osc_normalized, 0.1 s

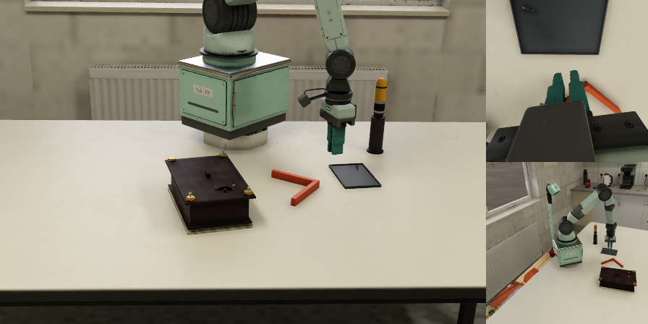R 385 -42 88, 1 1 -100, 90 -45 0, 11. Camera 1315 -1418 710, -62 69 -38, 74 68 2

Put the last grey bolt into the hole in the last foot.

[0.013, 0.037, -0.003, -0.006, 0.002, 0.118, 0.76]
